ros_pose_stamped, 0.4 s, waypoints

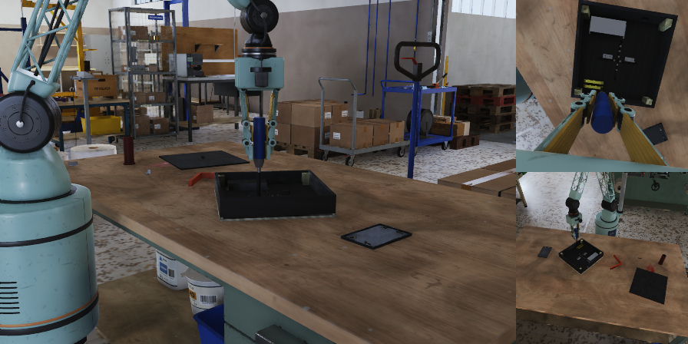R 243 -522 179, 0 0 -100, 28 -96 0, 31. Base. Camera -1076 -732 419, 96 15 -22, 16 -99 0
pose: {position: {x: 0.2428, y: -0.5223, z: 0.1792}, orientation: {x: 0.990, y: 0.142, z: 0.000, w: 0.001}}
gripper: {position: 0.0312}
base: {forward: 0.0000, left: 0.0000, turn_left: 0.000}

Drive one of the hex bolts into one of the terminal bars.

pose: {position: {x: 0.2419, y: -0.5235, z: 0.1782}, orientation: {x: 0.990, y: 0.141, z: 0.000, w: 0.003}}
gripper: {position: 0.0001}
